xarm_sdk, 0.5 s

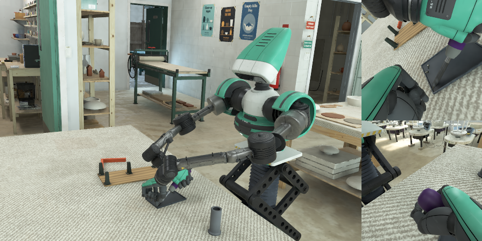R 413 -16 46, -55 -24 -80, -40 92 -1, 0, tips 35 63 103, 20 35 71, 5 36 68, -9 33 63, -22 32 60. L 606 76 34, 0 1 -100, -15 99 1, 0, tips 21 -44 81, 18 -48 124, 6 -43 74, -10 -40 66, -22 -39 60. Base. Camera 1125 1152 686, -48 -84 -25, -88 48 5
right.set_servo_cartesian([413.2, -15.8, 46.0, -179.6, -37.2, -156.9])
right.set_gripper_position(0)
right.move_thumb(35.4, 62.7, 103.3)
right.move_index(19.6, 35.3, 71.4)
right.move_middle(5.5, 36.3, 68.3)
right.move_ring(-9.2, 32.7, 62.8)
right.move_little(-22.3, 31.7, 59.8)
left.set_servo_cartesian([606.4, 75.9, 34.1, 179.4, 0.1, -171.5])
left.set_gripper_position(0)
left.move_thumb(20.6, -43.9, 80.5)
left.move_index(17.7, -47.5, 124.5)
left.move_middle(5.7, -43.5, 73.9)
left.move_ring(-9.6, -39.9, 66.0)
left.move_little(-22.2, -39.2, 59.8)
base.move(0.0, 0.0, 0.0)

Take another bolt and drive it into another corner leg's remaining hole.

right.set_servo_cartesian([407.9, 1.3, 48.5, -196.0, -36.3, -154.8])
right.move_thumb(34.2, 64.9, 102.2)
right.move_index(21.5, 45.3, 54.4)
right.move_middle(6.5, 45.4, 56.4)
right.move_ring(-10.5, 44.6, 54.6)
right.move_little(-22.8, 41.7, 49.6)
left.set_servo_cartesian([606.4, 75.5, 34.0, 179.3, 0.1, -171.4])
left.move_thumb(20.6, -44.0, 80.6)
left.move_index(17.3, -48.2, 124.3)
left.move_middle(5.7, -43.5, 74.0)
left.move_ring(-9.6, -39.9, 66.1)
base.move(0.0, 0.1, 0.0)
